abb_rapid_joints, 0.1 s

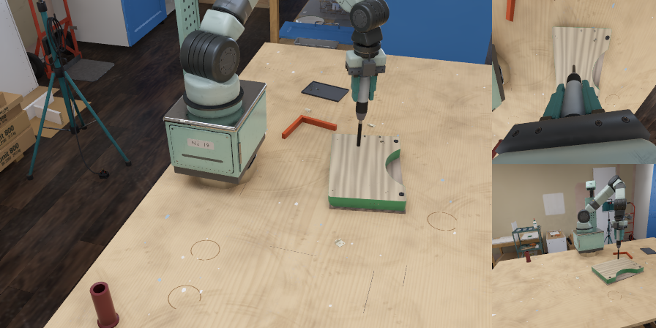R joints -74 47 -73 120 55 59 38, 376 110 1007, 0 -1 -100, 92 38 0, 32. Camera 557 -1236 1749, -30 76 -58, 94 34 -5
MoveAbsJ [-74.2,47.3,-73.5,120.0,55.3,58.6,38.2], vmax, fine, tool0;
g_MoveTo 31.8;

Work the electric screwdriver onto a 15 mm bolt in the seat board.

MoveAbsJ [-73.3,50.9,-69.9,110.5,55.4,61.8,44.5], vmax, fine, tool0;
g_MoveTo 0.0;
